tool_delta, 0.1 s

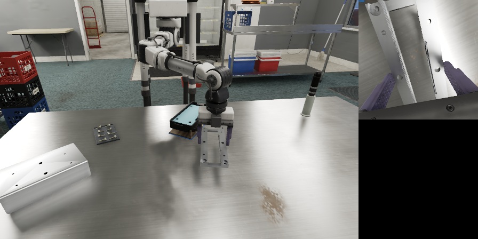R 117 421 631, 0 100 -2, 99 0 -11, 86. Base. Camera 520, 0 47 88, 100 1 0

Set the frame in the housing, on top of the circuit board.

R526491472500500461490 B500500500
